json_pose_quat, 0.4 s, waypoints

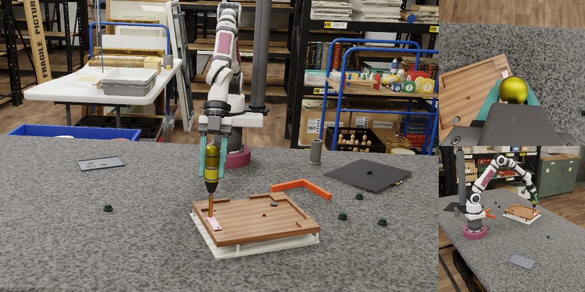R 541 -27 172, 45 -3 -89, -6 -100 0, 37. Camera 1596 27 608, -94 -3 -33, -5 100 4
{"arm": {"position": [0.541, -0.027, 0.172], "rotation": [0.007, 0.972, -0.030, 0.233], "gripper": 0.037}}

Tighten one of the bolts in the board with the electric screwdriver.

{"arm": {"position": [0.541, -0.027, 0.171], "gripper": 0.001}}
